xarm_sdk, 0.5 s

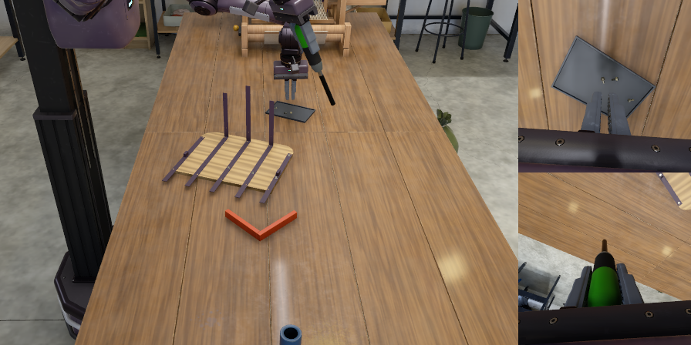R 583 -269 1198, 42 0 -91, -46 86 -21, 30. L 577 225 830, 2 7 -100, -100 -1 -2, 8. Base. Camera 471 -1428 1655, 0 82 -57, 100 0 0
right.set_servo_cartesian([583.3, -268.6, 1198.3, -167.1, 21.2, -147.4])
right.set_gripper_position(232)
left.set_servo_cartesian([577.3, 224.8, 829.9, -178.7, 3.7, -89.4])
left.set_gripper_position(62)
base.move(0.0, 0.0, 0.0)

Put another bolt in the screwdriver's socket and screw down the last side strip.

right.set_servo_cartesian([582.3, -269.1, 1199.4, -167.0, 21.4, -147.4])
right.set_gripper_position(0)
left.set_servo_cartesian([581.5, 234.9, 801.5, -180.4, 4.8, -92.2])
left.set_gripper_position(70)
